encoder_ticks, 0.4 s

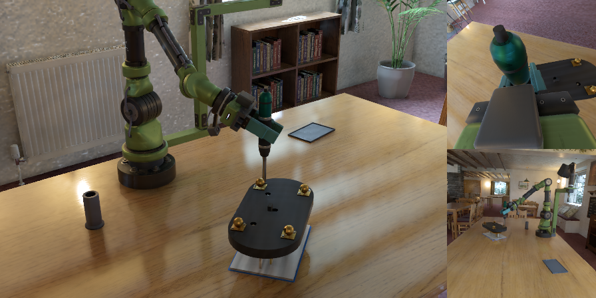R joints -19 -4 -15 136 102 34 -138, 414 132 241, 72 52 -45, 58 -81 0, 35. Camera 1268 -612 718, -74 52 -42, 58 81 -2
1826,2006,1875,3591,3209,2435,483,35

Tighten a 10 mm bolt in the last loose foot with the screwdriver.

1826,1997,1875,3590,3197,2429,499,0
